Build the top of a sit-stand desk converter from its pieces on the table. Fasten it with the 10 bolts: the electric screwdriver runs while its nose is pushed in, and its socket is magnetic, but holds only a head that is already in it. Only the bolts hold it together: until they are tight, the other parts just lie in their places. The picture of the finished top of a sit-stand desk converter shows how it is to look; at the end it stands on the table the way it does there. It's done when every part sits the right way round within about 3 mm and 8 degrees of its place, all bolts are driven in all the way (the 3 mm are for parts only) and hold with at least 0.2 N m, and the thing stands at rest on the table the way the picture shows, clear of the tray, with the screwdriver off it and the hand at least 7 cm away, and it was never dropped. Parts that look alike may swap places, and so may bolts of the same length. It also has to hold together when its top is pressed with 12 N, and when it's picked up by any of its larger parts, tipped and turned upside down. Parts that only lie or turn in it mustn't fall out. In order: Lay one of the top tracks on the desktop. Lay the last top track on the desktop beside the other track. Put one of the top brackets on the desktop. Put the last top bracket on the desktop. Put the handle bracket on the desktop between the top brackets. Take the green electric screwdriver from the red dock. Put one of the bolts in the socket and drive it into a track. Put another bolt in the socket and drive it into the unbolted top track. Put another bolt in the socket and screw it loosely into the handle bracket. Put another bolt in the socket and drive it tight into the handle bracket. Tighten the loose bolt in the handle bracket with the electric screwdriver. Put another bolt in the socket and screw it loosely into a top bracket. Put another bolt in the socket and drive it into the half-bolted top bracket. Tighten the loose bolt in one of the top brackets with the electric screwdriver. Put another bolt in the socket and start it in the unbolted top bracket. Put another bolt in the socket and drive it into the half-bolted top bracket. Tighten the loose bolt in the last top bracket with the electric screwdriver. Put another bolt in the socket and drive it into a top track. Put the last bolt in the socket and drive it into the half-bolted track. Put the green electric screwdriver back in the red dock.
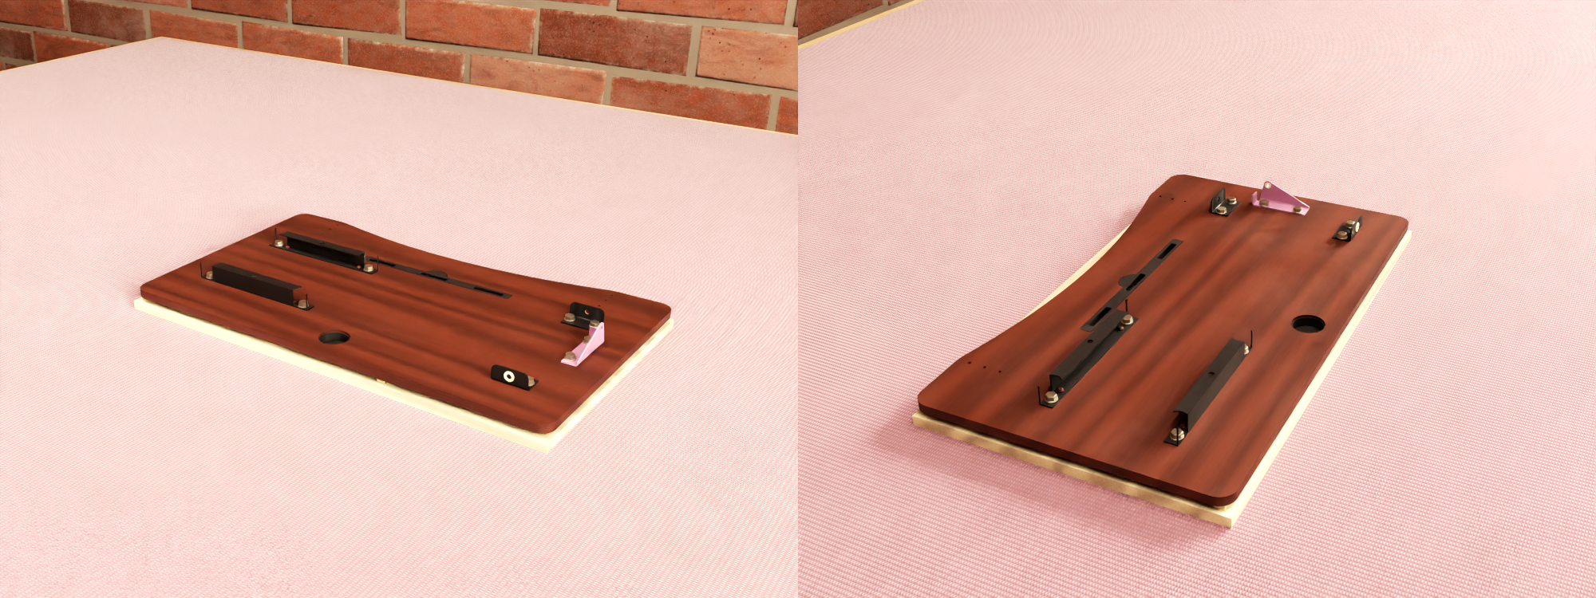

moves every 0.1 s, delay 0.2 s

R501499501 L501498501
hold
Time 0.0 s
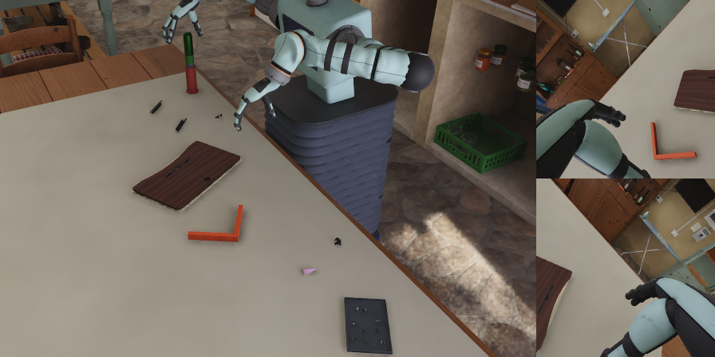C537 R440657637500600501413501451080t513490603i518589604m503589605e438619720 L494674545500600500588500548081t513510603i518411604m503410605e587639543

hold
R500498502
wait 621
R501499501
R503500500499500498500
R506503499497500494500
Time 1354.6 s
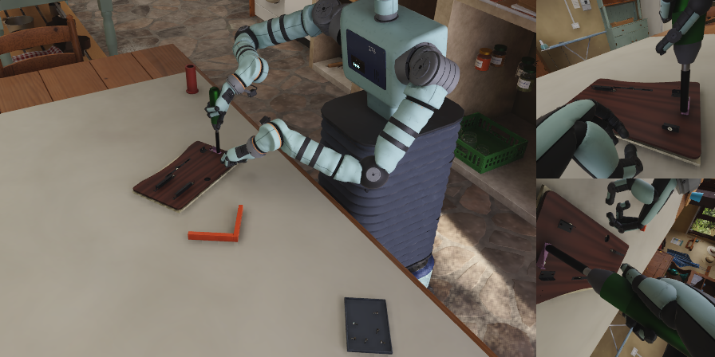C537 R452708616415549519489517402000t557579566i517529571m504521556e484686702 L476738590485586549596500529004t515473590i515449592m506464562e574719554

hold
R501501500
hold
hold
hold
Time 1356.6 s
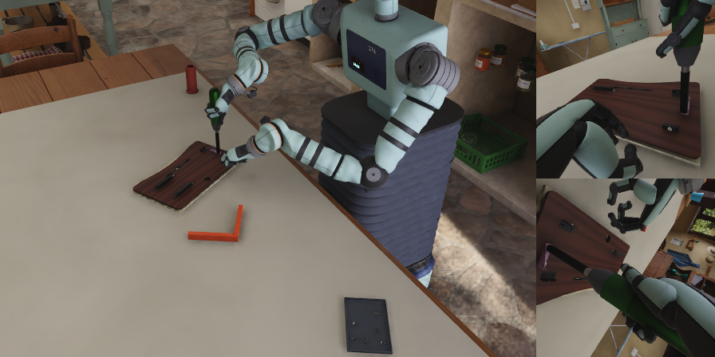C537 R452709616415549519489518402000t557579566i517529571m504521557e484686702 L476738590485586548596500529004t515473590i515449592m506464562e574719554

hold
hold
hold
hold
hold
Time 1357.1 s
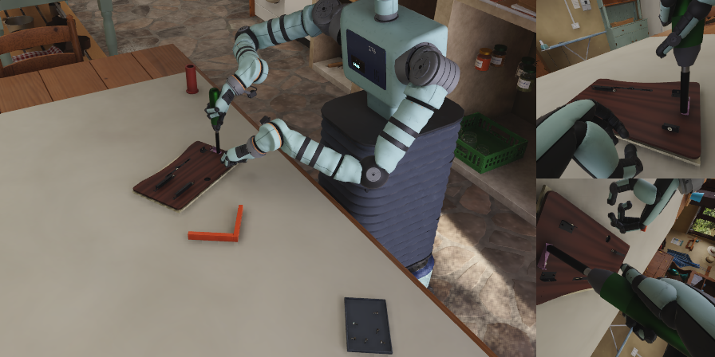C537 R452709616415549519489518402000t557579566i517529571m504521557e484686702 L476738590485586548596500529004t515473590i515449592m506464562e574719554

hold
hold
hold
hold
hold
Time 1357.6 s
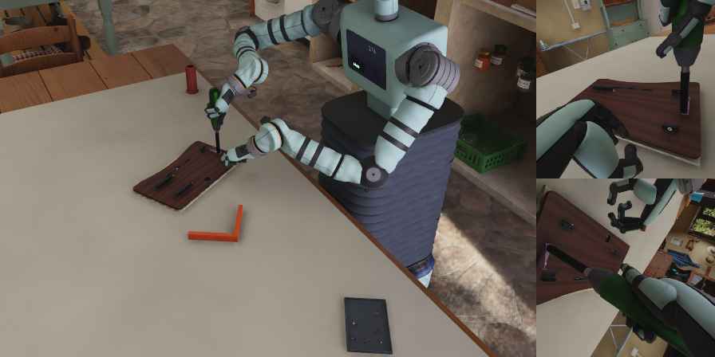C537 R452709616415549519489518402000t557579566i517529571m504521557e484686702 L476738590485586548596500529004t515473590i515449592m506464562e574719554

R501493500
R501439500e488469494
R502389500
R504455500
R503555499
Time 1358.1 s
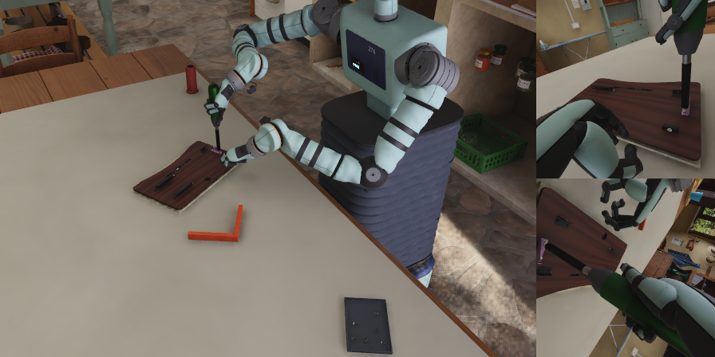C537 R451699616415549519489518402000t557579566i517529571m504521557e482681702 L476738590485586548596500529004t515473590i515449592m506464562e574719554

R500564500
R500522501
hold
hold
hold
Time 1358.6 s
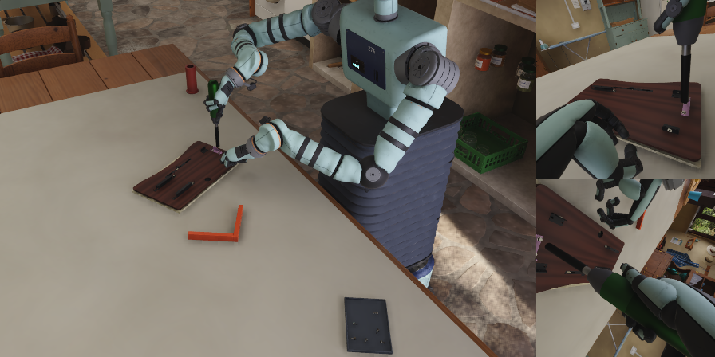C537 R451702616415549519488518402000t557579566i517529571m504521557e483683702 L476738590485586548596500529004t515473590i515449592m506464562e574719554

hold
R501498500
hold
hold
hold
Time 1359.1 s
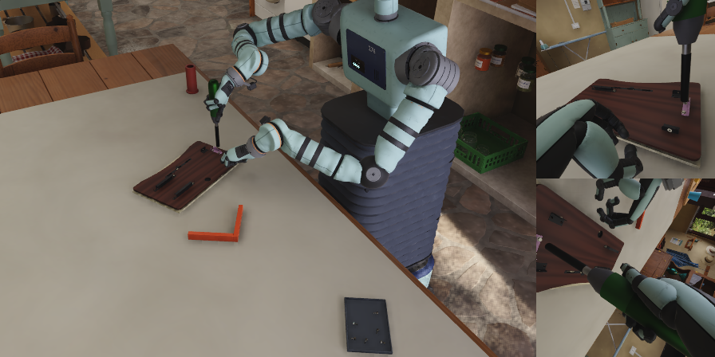C537 R452702616415548519489518402000t557579566i517529571m504521557e483683702 L476738590485586548596500529004t515473590i515449592m506464562e574719554

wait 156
L501497500
R502496500 L501494500
R502495499 L502490499
R503493498500499500500 L505486496499498500500
R504490496500498500500 L509484491499496498500
R506487494500497500500e496492495 L514486484498494496500
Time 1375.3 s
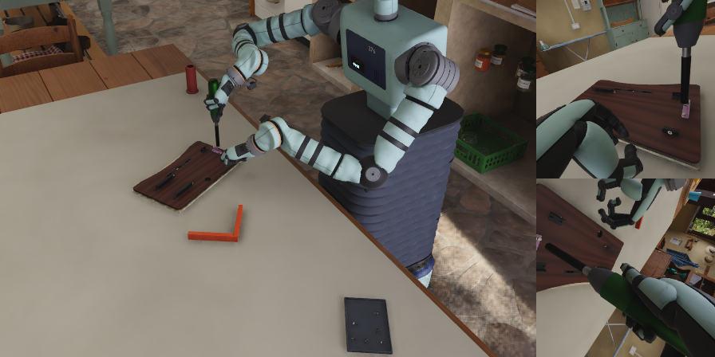C537 R452702616415548519489518402000t557579566i517529571m504521557e483683702 L476736590485586548596500529004t515473590i515449592m506464562e573719554

R508483490500497500500 L519488477496492494500
R510479485500496500500 L523492470495489493500
R512475481500494500500 L527496466495487492500
R515473477500493500500 L529498464495486492500
R518472473499493499500 L529498463494485492500
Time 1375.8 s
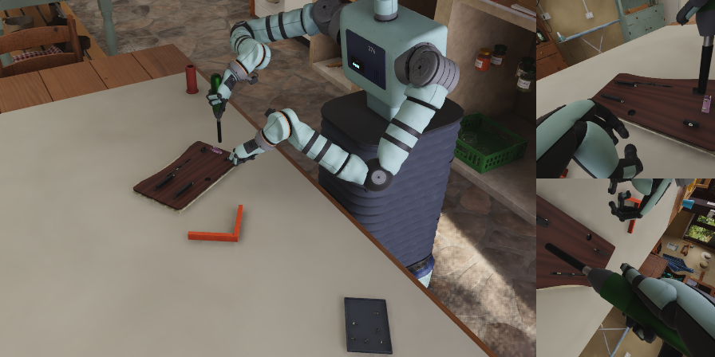C537 R454695611413548514494518402000t557579566i517529571m504521557e481679698 L484730579486590541590495542004t515473590i515449592m506464562e577719550

R518472472500493499500 L529498463494485492500
R518473472500493500500 L529499463494485492500
R518476474500493500500 L529499463493485492500
R517480477500494500500 L529498463493485493500e512501494
R513483481499496500500 L529498464493485494500
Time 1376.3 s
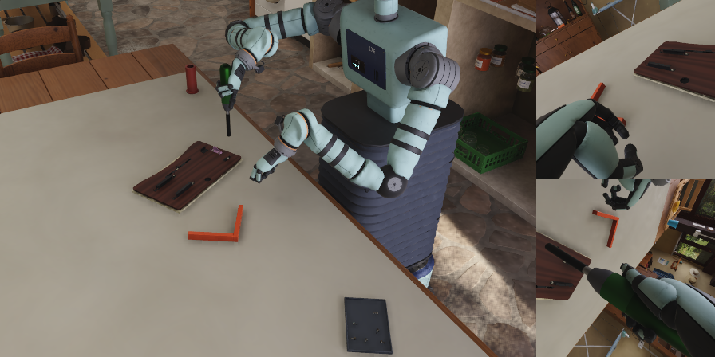C537 R463681596412548502507518402000t557579566i517529571m504521557e478673684 L499730559489595529574488566004t515473590i515449592m506464562e586722546

R510486486499496499500 L528499464493485494500
R508490491 L528499463493485494500
R506493495500498500500 L528499464493485494500e511502497
R503495498 L528499464493484495500
R502496499 L527498466493484496500
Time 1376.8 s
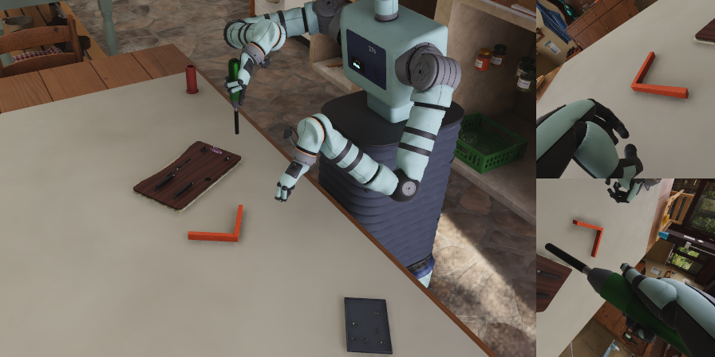C537 R469673586413548495515518403000t557579566i517529571m504521557e478669674 L515730538494599514551491586004t515473590i515449592m506464562e593723545

L524499470493486497500
L520499475494489497500e509498494
L515499483496492497500
L509499490497495499500
hold
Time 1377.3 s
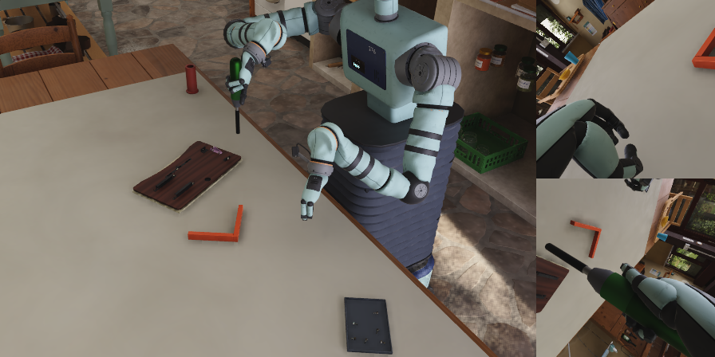C537 R470672585412548494516518403000t557579566i517529571m504521557e478668673 L528730519498600502526499597004t515473590i515449592m506464562e600724543

L502498500
hold
hold
hold
B500505500
B500516500
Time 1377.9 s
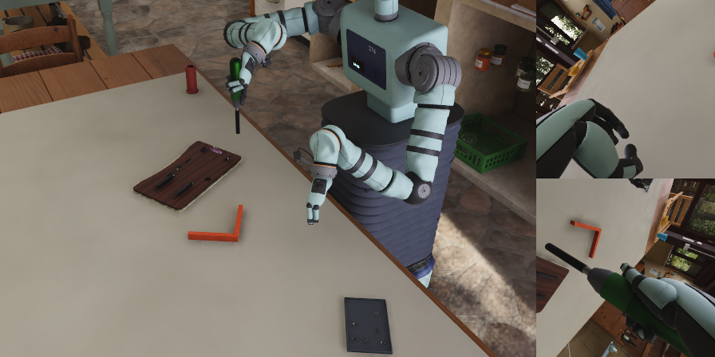C537 R470672585412548494516518403000t557579566i517529571m504521557e478668673 L530730516499600499522501598004t515473590i515449592m506464562e601724543

B500528500
L504501496501500500500 B501539500
B501548500
B501555500
L501498500 B501560500
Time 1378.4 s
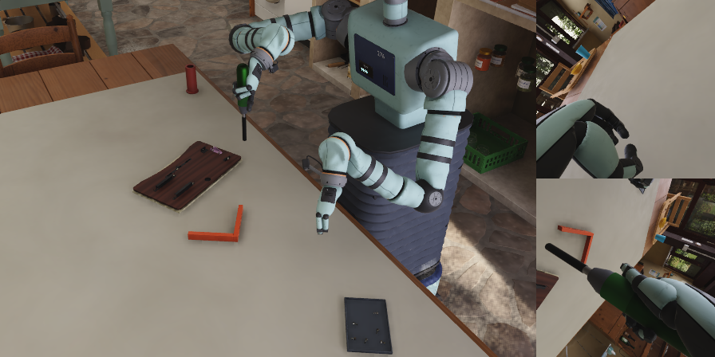C537 R476672573412548494516518403000t557579566i517529571m504521557e483668662 L537730504500600499522501598004t515473590i515449592m506464562e607724533

B501563500
B501563500
B501561500
B501556500
B500549500
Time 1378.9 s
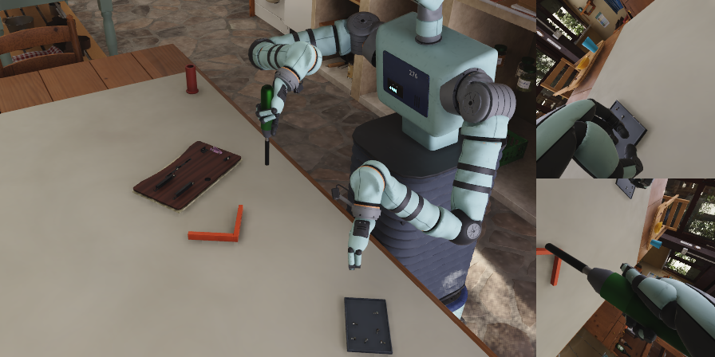C537 R493672542412548494516518403000t557579566i517529571m504521557e499668634 L553731474500600500522500598004t515473590i515449592m506464562e622724504

B500540500
B501529500
B500517500
hold
hold
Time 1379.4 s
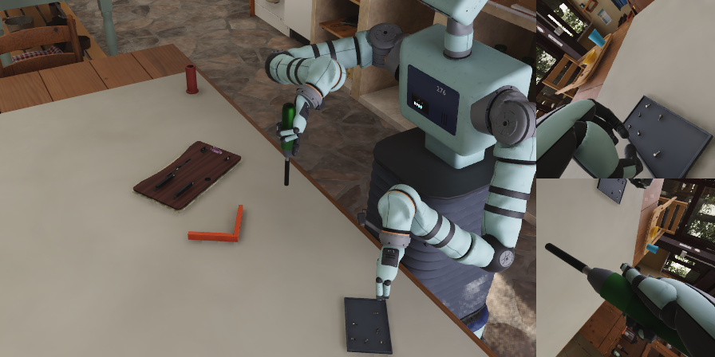C537 R504672522412547495516518403000t557579566i517529571m504521557e510669612 L564731454499600500522500598004t515473590i515449592m506464562e633724483

L500497503
hold
hold
hold
hold
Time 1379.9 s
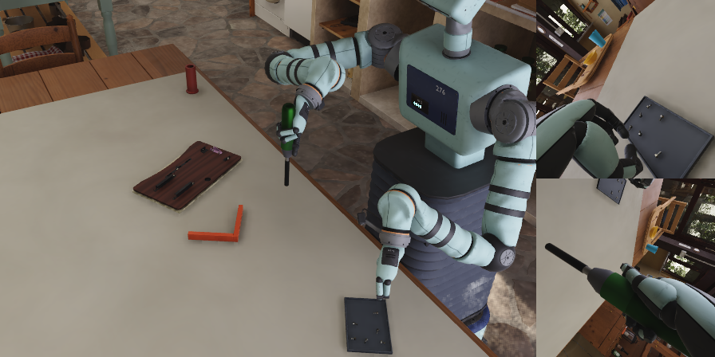C537 R503672523412548494516518403000t557579566i517529571m504521557e511668611 L564730455500600500522500598004t515473590i515449592m506464562e634724481

R501498502
hold
hold
hold
hold
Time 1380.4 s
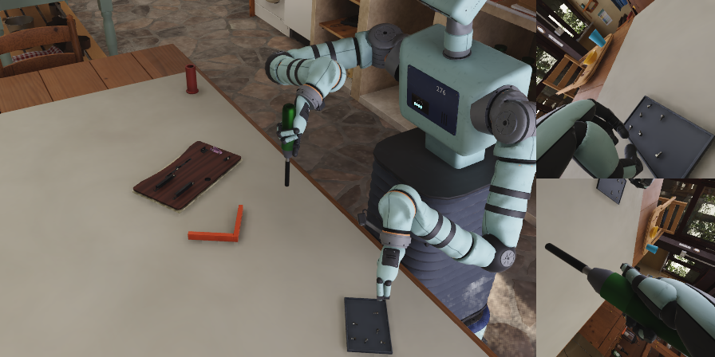C537 R504672523412548494516518403000t557579566i517529571m504521557e511668611 L564731454500600500522500598004t515473590i515449592m506464562e634724481

L501500501
L502504501
L503509500
L504512500
L504513500
L503511500
L502507501
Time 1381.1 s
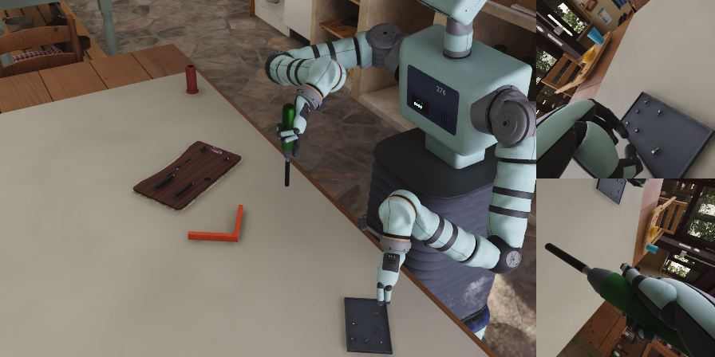C537 R504672523412548494516518403000t557579566i517529571m504521557e511669611 L565735454500600500522500598004t515473590i515449592m506464562e638724480

hold
hold
hold
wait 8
L500500501
L500502501500499500500
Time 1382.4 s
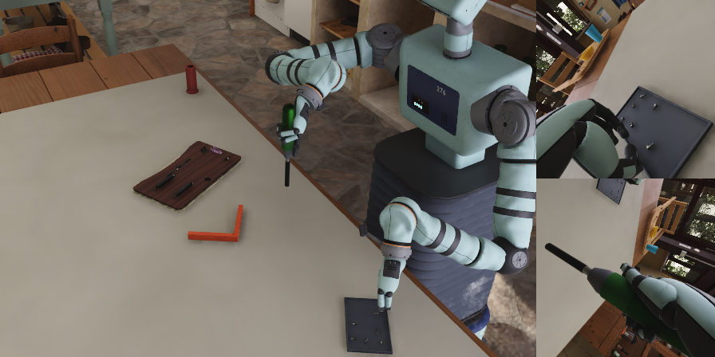C537 R504672523412548494516518403000t557579566i517529571m504521557e511669611 L566739454500600500522500598004t515473590i515449592m506464562e641723479

L499506501500498500500
L497509502500498500500
L496511502500498500500e498498497
L497512502500498500500
L498510502
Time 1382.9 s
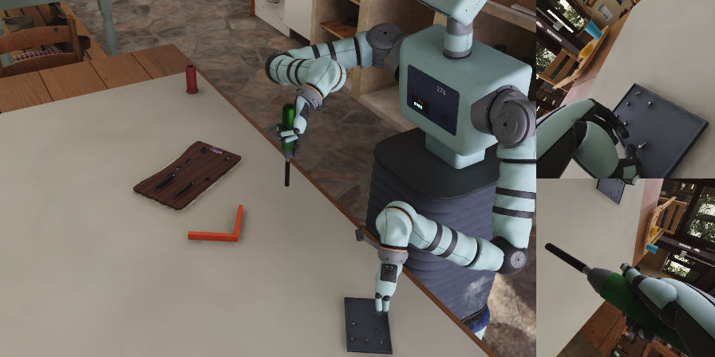C537 R504672523412548494516518403000t557579566i517529571m504521557e511669611 L564743454500600500519500598004t515473590i515449592m506464562e640724479

L500506501501499501500
L501503501
L501502501
hold
hold
